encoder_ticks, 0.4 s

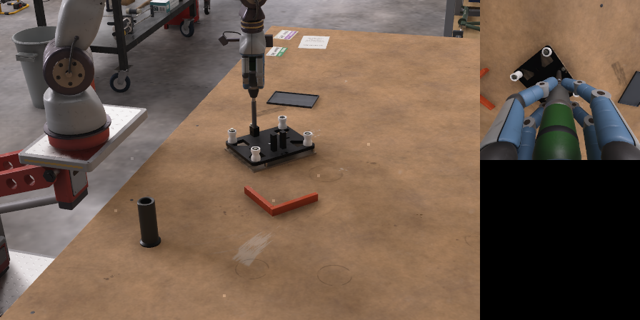R joints -31 20 115 1 45 -73, 706 246 188, 0 0 -100, -23 97 0, 4, tips 21 -11 144, 18 10 145, -18 4 145, -18 -7 146. Torso joints 375. Base. Camera 1271 -1524 928, -29 84 -46, 95 31 -4
1700,2280,3357,2054,2554,1218,4,21,-11,144,18,10,145,-18,4,145,-18,-7,146,375,0,0,2048

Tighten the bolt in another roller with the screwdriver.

1700,2281,3357,2050,2553,1221,0,19,11,132,18,-23,124,-18,-28,122,-18,26,123,375,0,0,2048
